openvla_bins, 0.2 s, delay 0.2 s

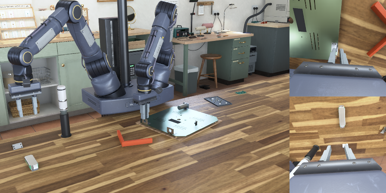R -458 62 1258, 0 94 34, -85 18 -50, 43. L 0 92 1522, 1 95 31, -72 22 -65, 12. Base. Camera 614, -2 -95 -31

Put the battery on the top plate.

135 158 110 133 127 131 101 128 119 125 128 128 128 28 128 128 128
